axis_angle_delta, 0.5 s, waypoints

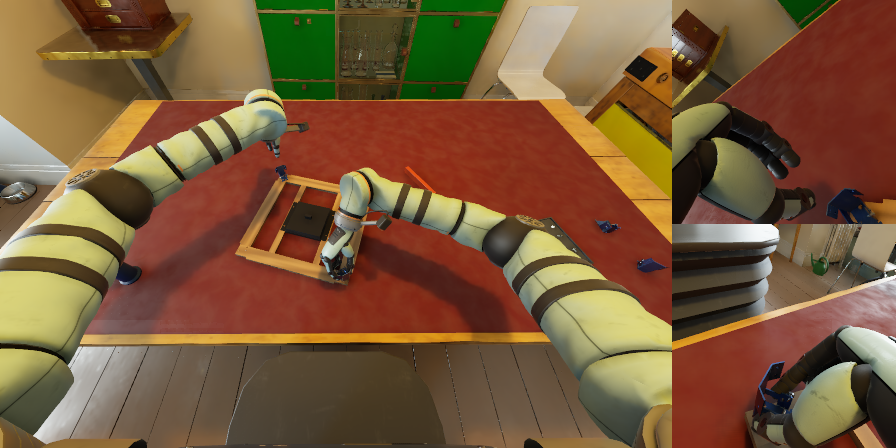R 358 -16 36, -45 -25 -86, -46 89 -2, 9, tips 13 23 104, 13 51 105, 5 38 53. L 701 175 113, 7 2 -100, -89 -45 -7, 19, tips 13 -23 105, 18 -55 105, 3 -55 105. Base. Head 0 46. Camera 171 0 539, 54 0 -84, 0 -100 0

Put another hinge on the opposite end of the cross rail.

right position: -0.1 0.0 -0.7; rotation: 0.25 -0.80 -0.54 0.3; gripper: 0.0; thumb: 0.1 1.3 -0.3; index: 0.2 -1.2 -0.4; middle: 0.0 0.0 0.0
left position: 0.0 0.0 0.0; rotation: 0.98 -0.15 0.15 0.1; gripper: 1.9; thumb: 0.0 0.0 0.0; index: 0.0 0.0 0.0; middle: 0.0 0.0 0.0
base: 0.0 0.0 0.0
head: -0.1 0.0
